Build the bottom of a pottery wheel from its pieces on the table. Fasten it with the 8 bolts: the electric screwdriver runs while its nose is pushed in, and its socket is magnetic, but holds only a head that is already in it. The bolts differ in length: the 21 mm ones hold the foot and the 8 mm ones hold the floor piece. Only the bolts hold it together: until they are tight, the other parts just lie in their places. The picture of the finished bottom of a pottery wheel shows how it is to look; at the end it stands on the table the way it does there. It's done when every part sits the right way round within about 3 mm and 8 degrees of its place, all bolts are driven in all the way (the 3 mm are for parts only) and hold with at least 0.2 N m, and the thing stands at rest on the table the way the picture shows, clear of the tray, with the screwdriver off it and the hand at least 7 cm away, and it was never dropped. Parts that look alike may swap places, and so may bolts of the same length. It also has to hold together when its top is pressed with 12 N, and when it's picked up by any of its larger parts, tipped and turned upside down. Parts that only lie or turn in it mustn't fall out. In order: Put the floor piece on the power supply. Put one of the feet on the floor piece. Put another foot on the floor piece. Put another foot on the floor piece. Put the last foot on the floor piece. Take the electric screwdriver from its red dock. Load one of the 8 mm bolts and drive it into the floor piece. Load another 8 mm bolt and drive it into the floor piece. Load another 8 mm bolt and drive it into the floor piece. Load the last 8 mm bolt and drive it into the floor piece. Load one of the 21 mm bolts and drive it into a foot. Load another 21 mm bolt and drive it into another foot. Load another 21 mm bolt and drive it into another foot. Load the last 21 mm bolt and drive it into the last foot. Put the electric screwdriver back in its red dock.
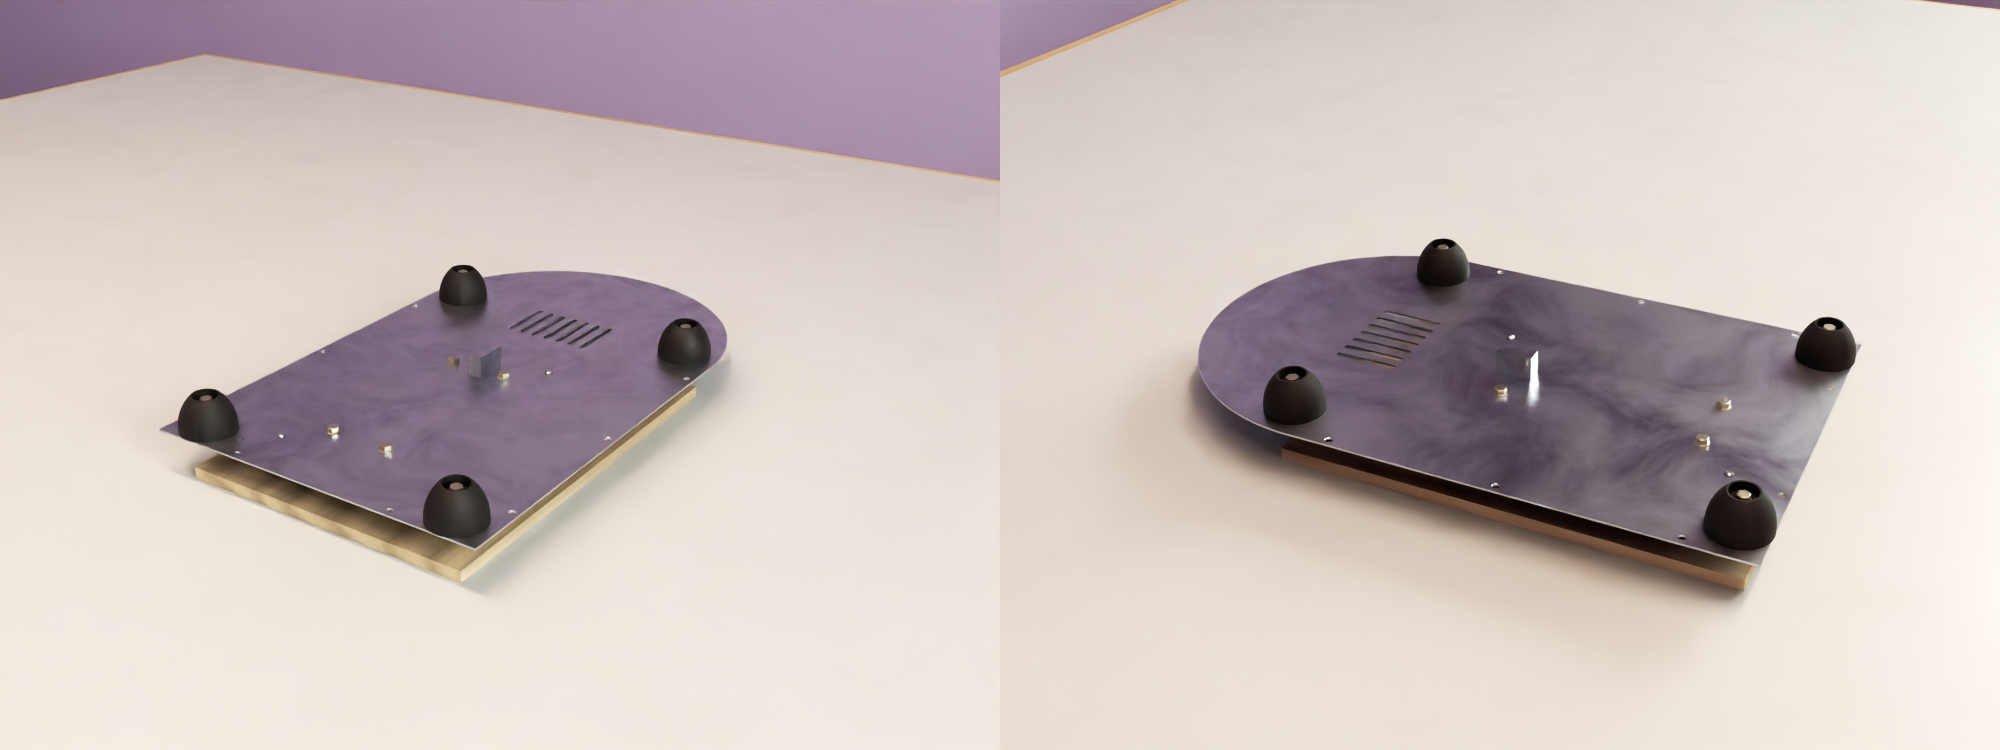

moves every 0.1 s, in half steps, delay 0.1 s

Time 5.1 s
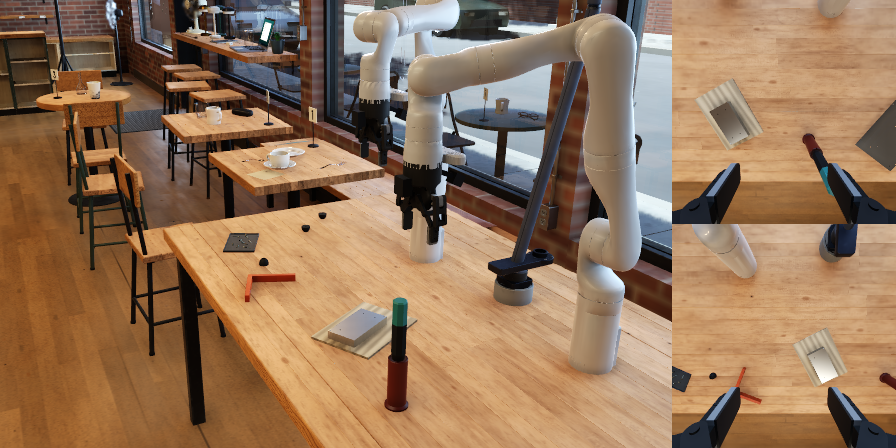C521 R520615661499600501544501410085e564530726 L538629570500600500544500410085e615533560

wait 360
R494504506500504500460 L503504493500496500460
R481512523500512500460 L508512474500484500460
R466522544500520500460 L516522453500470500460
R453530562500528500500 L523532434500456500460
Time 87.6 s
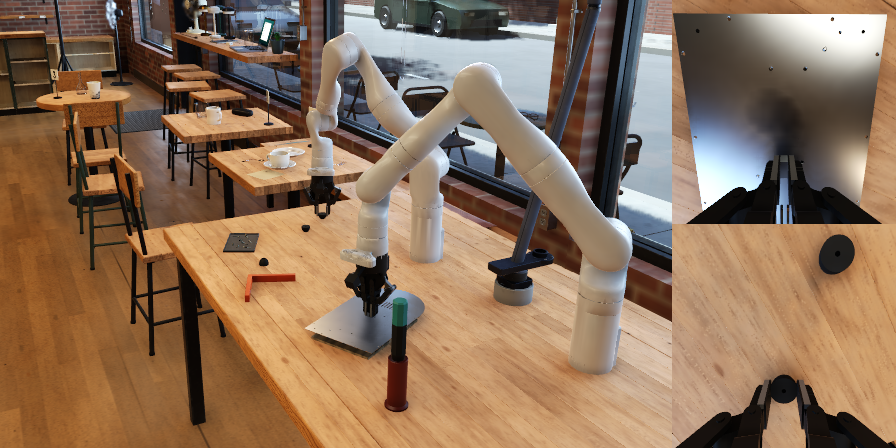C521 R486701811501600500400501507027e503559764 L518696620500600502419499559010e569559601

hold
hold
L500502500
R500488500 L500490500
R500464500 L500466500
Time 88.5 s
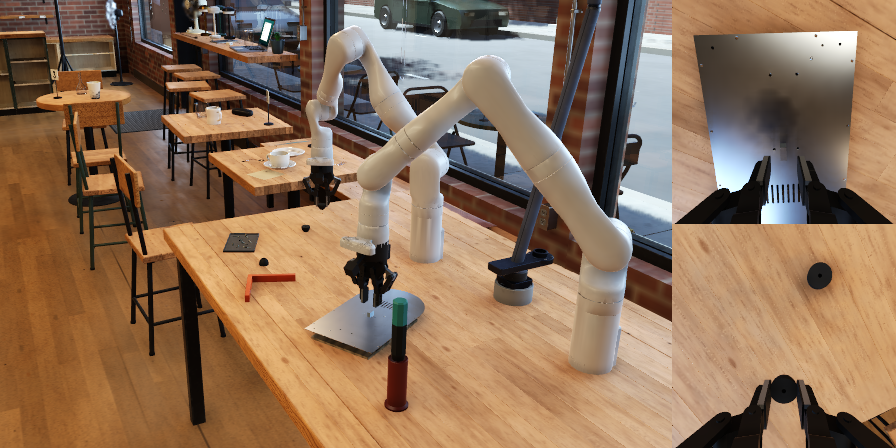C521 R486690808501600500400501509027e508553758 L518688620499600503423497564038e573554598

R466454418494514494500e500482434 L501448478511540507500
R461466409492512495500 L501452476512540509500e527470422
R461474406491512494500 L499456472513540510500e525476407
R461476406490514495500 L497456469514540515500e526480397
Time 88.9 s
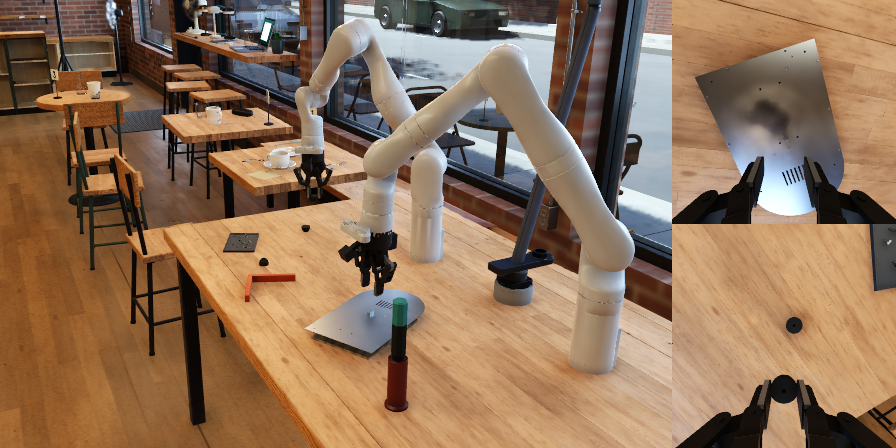C521 R479679792503600496402504519027e509548744 L518677615495599510445489583042e579548585

R460476405490514495500 L497458469517538516500e527486392
R461476406489514493500 L498458471518536517500e531492390
R462476408489512493500 L499462468519536519500e531500387
R466478410489512493500 L499462468517536520500e535506385
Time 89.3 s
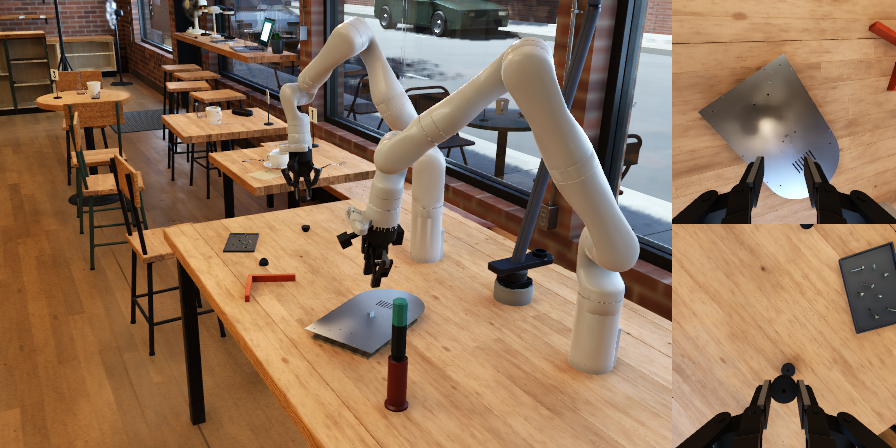C521 R471674775506599490404509527027e508547734 L518669610489597521470476592042e585544563

R469478411489512493500 L498464466518534522500e533516381
R471476410488512491500 L500466469519532523500e534528376
R473478411485512491500 L497464469520532525500e534540369
R478476408485512491500 L498462471521532527500e537554365
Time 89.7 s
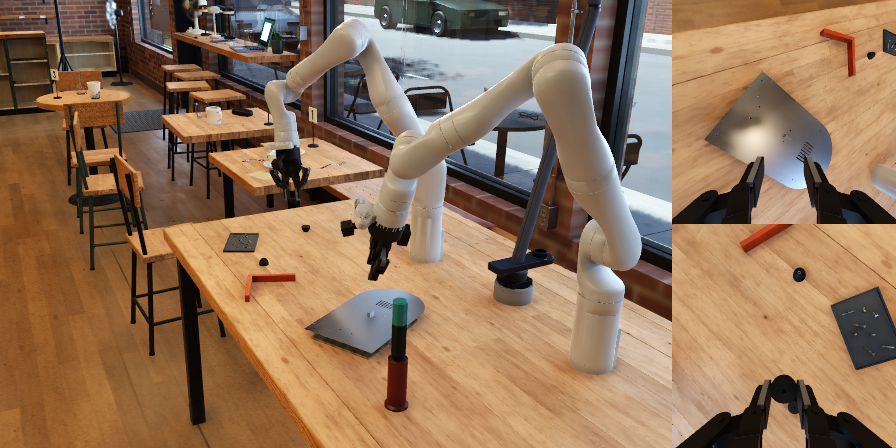C521 R463668753511597480408518536027e507547727 L518660602480590538503461592042e593547540

R485474406487512490500 L497462469521530530500
R489472401485512488500 L499462468522530531500
R493472401483512487500 L498462466522530536500
R498474398483512487500 L497462464524530539500
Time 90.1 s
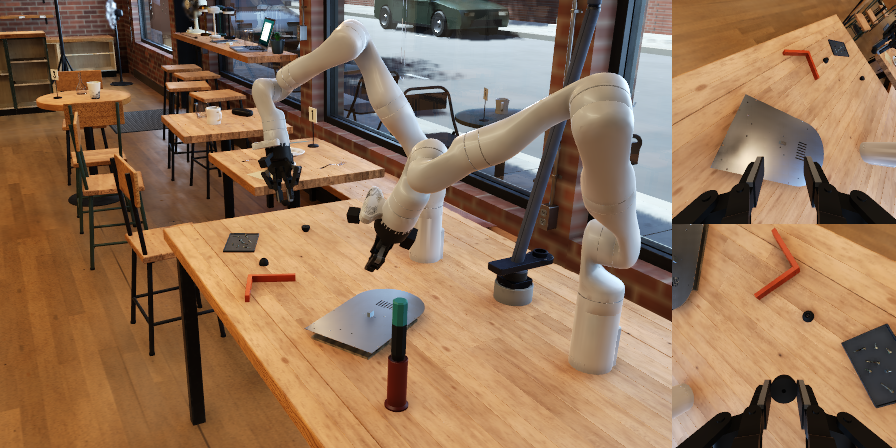C521 R460664736515594471413527541027e506548722 L518652596473580553529454584042e602557514

R503472397484512486500e500502474 L497460469523528542500e541624376
R507470397483512484500 L497460469523524542500
R512470397482512485500 L497460469523522542500
R519472397481512484500 L494460471523520545500
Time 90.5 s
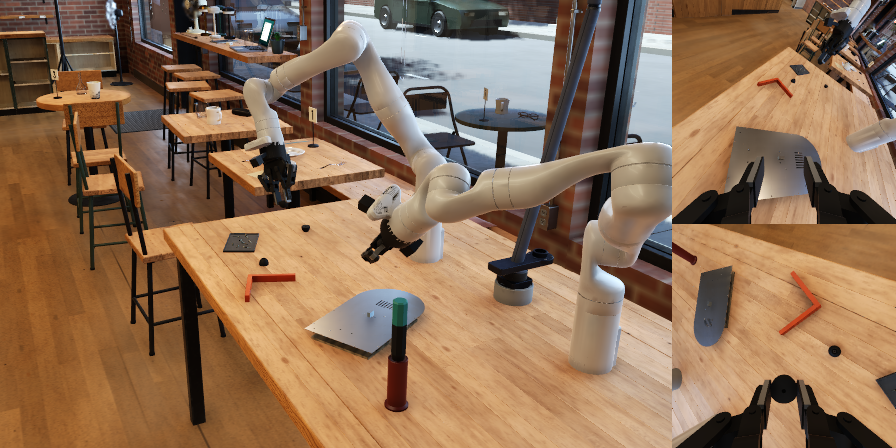C521 R460657711522588457421542545027e506548717 L517642588464559572562457566042e611580490

R524472398481512484500 L491458477524518546500
R528472401482512483500e506498480 L486458492522516547500
R532472403481512481500 L481462507522512547500
R536474405481510481500 L478474525522508547500
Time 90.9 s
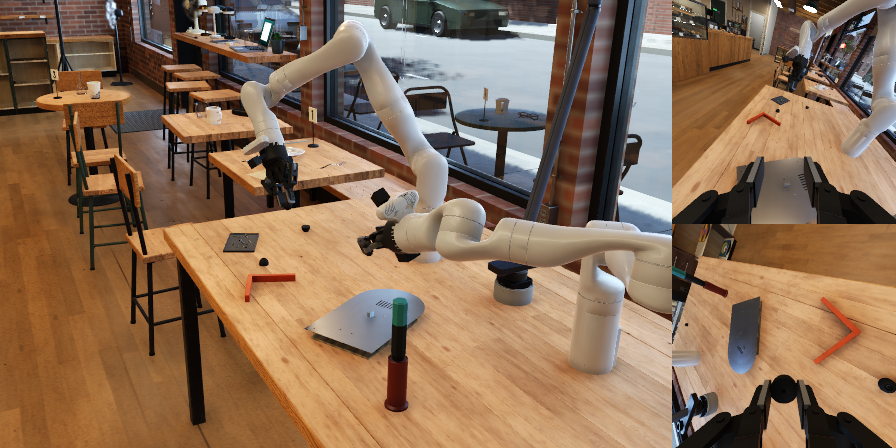C521 R465651689528578444432557545027e507547714 L515633583458533585582474551042e616610476

R539474406479510480500 L477488535521506546500
R543472406480510479500 L483496534519504538500
R544472407480510479500 L488498526514502527500
R546472406480508479500e506500480 L494500513509500515500
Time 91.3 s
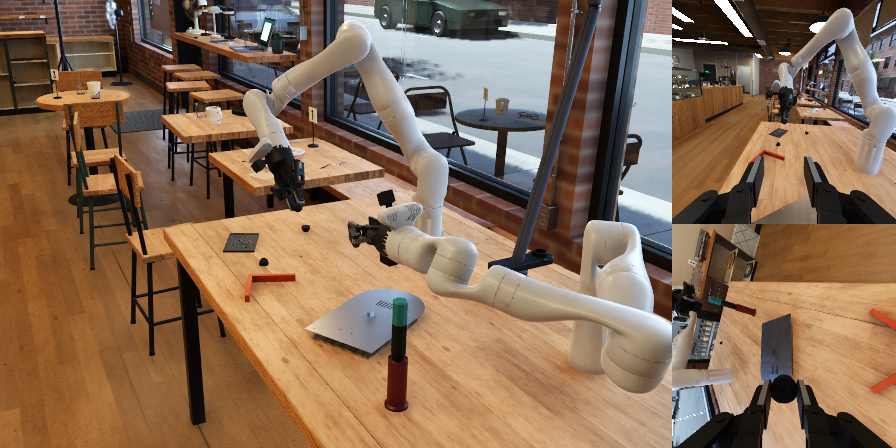C521 R473645668534565432445572541027e509547711 L511629589456506590590495544042e609641474

R547472408479508478500
R548472407478508476500 L500500500
R545472409478508476500
R544472407478506476500
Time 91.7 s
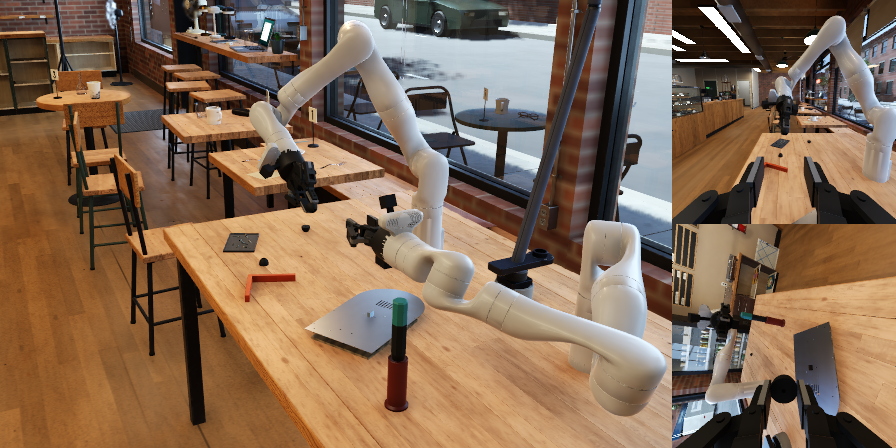C521 R482639650539551423457584534027e510547707 L510629591456499590590500544042e608649476

R546472406478506476500
R547476408478506476500e486516469
R543480410478504476500
R539484415478504476500
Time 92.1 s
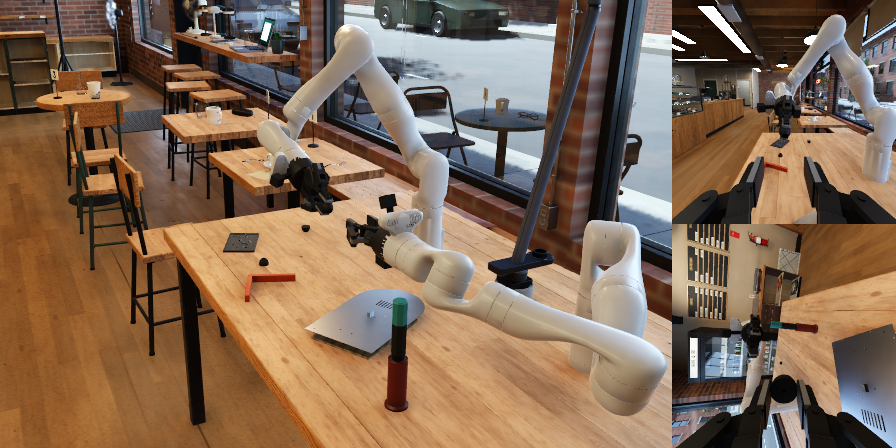C521 R492633628543528414477595520027e508549702 L510629591456500590590500544042e608649476

R536488424479504478500
R531494436483504480500
R528496446485502483500
R520498457488502488500
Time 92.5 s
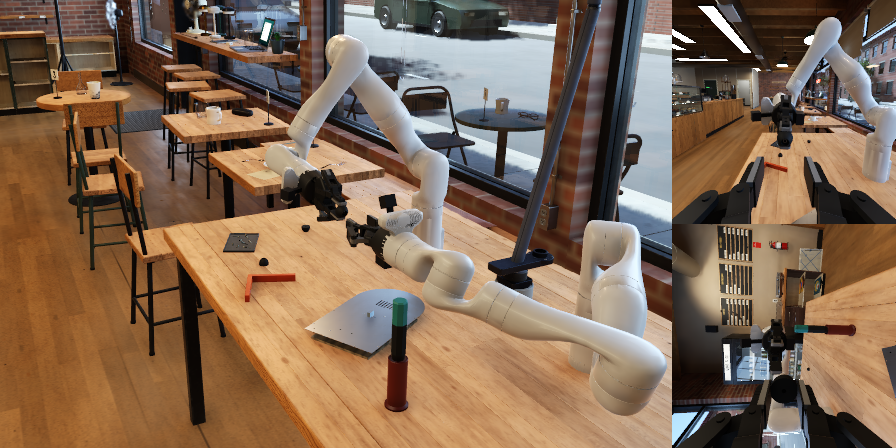C521 R500630611544509411493600506027e504555695 L510629591456500590590500544042e608649476

R517500466492500491500
R509500480
R503502493
hold
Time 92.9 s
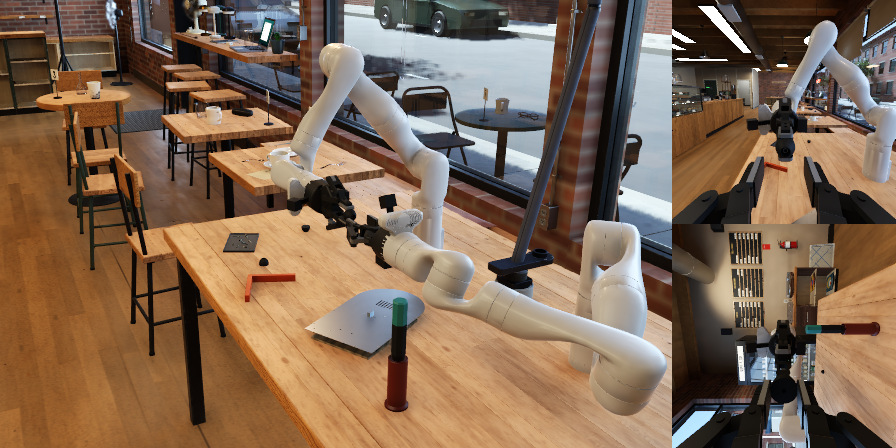C521 R504629604544500410500600500027e501558691 L510629591456500590590500544042e608649476

hold
hold
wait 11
L499500503
L496500512
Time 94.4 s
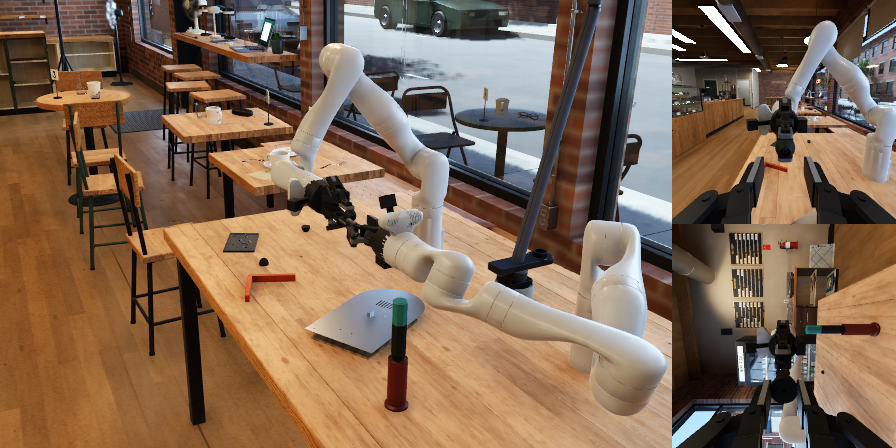C521 R504629604544500410500600500027e501558691 L510629591456500590590500544042e608649476

L491502524
L488502531
L487502529
L489500523
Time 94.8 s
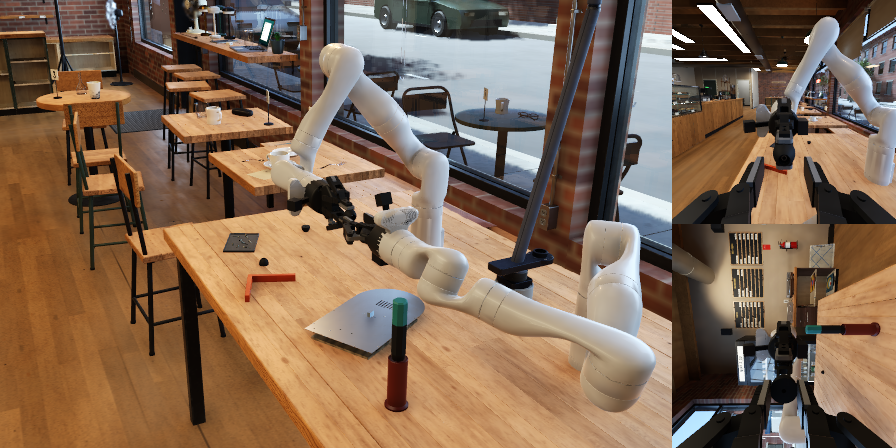C521 R504629604544500410500600500027e501558691 L508629596456499590590500544042e604648477

L493500519
L493500511
L496500509
L497500507
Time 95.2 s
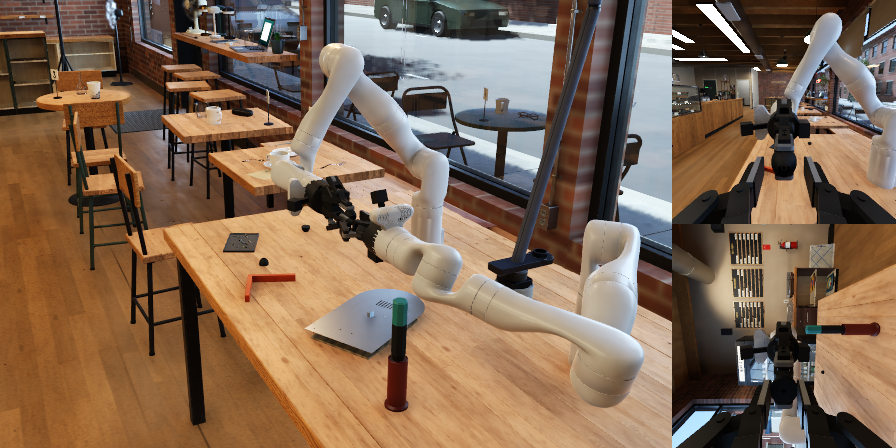C521 R504629604544500410500600500027e501558691 L506629599456500590590500544042e600647478

hold
L500500500
L501500497500500500460
L501500497500500500460
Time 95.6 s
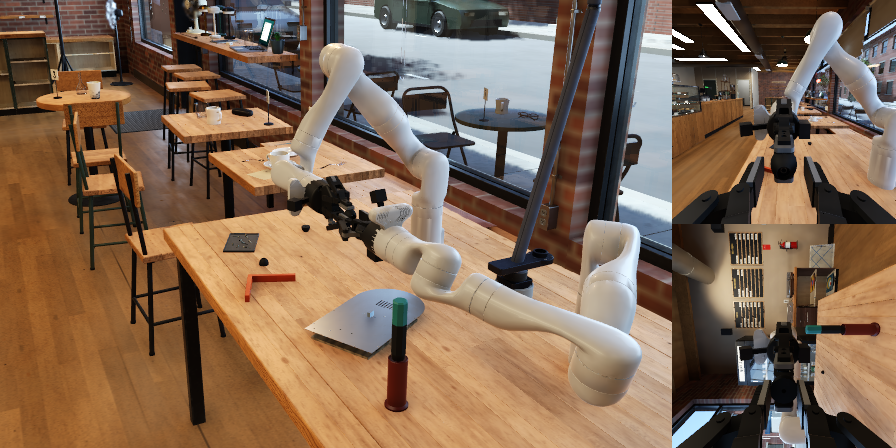C521 R504629604544500410500600500027e501558691 L506629600456500590590500544042e599646478

L499500498500500500460
hold
hold
hold
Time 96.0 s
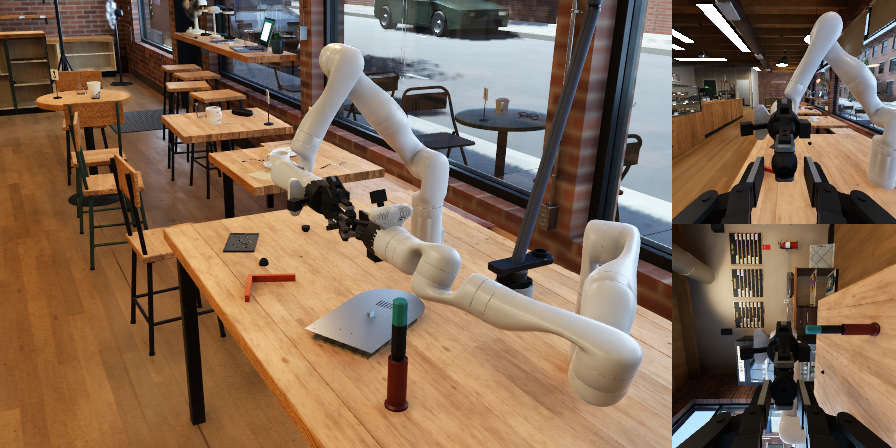C521 R504629604544500410500600500027e501558691 L506629599456500590590500544042e599646478

hold
L500500500500500500473
hold
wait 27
R500500500497500499515
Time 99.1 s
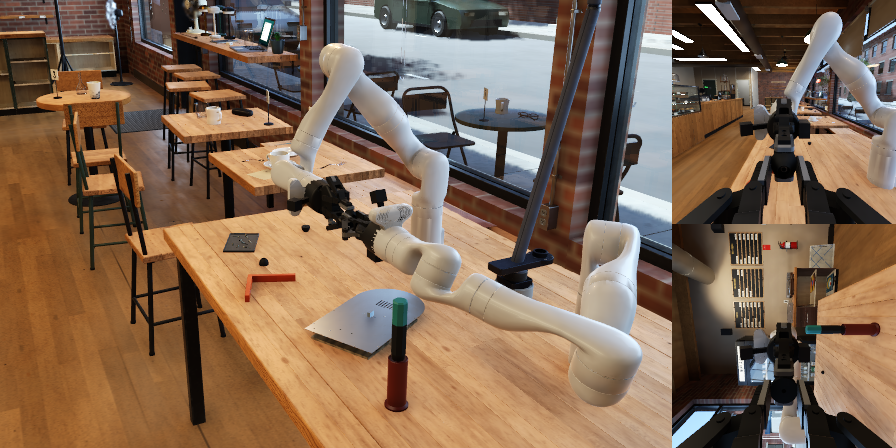C521 R504629604544500410500600500027e501558691 L506629599456500590590500544026e599646478

hold
R500500500500500500500
hold
hold
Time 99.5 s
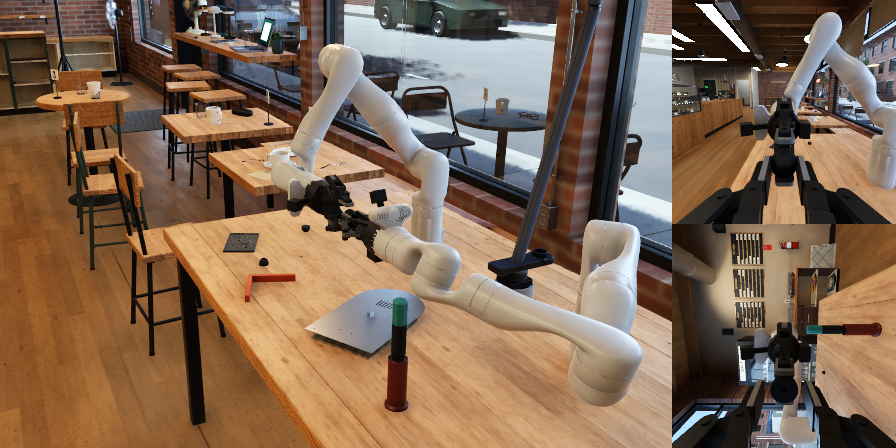C521 R504629604544499410500600499042e500559691 L506630599456500590590500544026e599646478

R500500500
R495500510
R486500530
R475504551507500503500
R470510563517500508500e518476526
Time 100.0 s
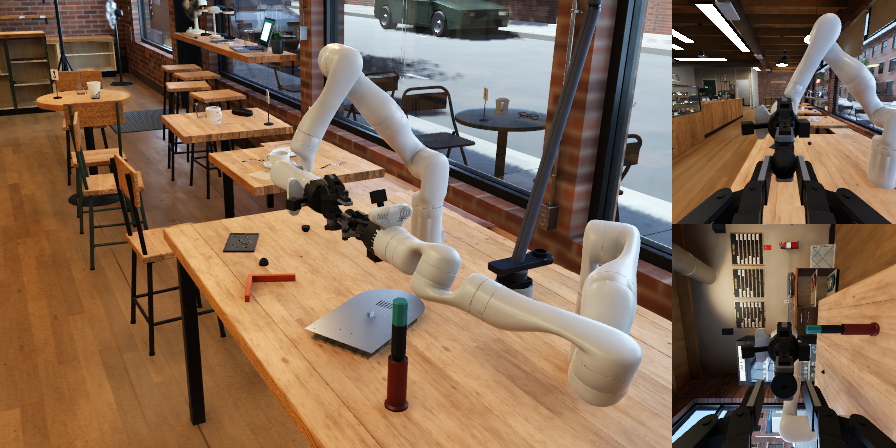C521 R503629605544499410500600499042e500559692 L506629599456500590590500544026e599646478

R466514570527500514500
R460524581534500517500
R455530591538498519500 L501502494499500498500
R453534595540498520500 L510506482495500496500
